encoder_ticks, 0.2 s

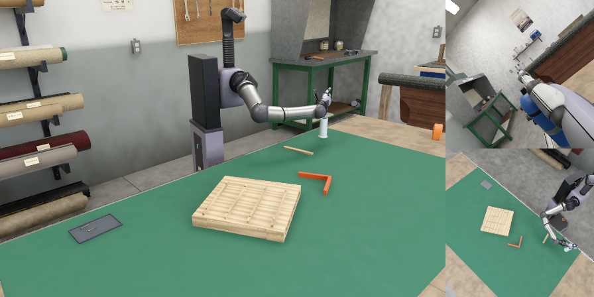R joints 132 116 44 103 -10 -48 -6, 421 -323 218, 18 98 8, 98 -18 3, 0, tips 56 79 67, 19 50 80, 4 44 78, -10 49 77. Torso joints 683. Base. Camera -767 -1782 654, 36 86 -37, 91 -41 -4
3553,3368,2550,3219,1939,1497,1977,0,56,79,67,19,50,80,4,44,78,-10,49,77,683,0,0,2048

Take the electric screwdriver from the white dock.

3507,3352,2668,3253,1912,1517,2077,1,54,81,67,19,48,77,4,43,75,-10,48,75,683,0,0,2048
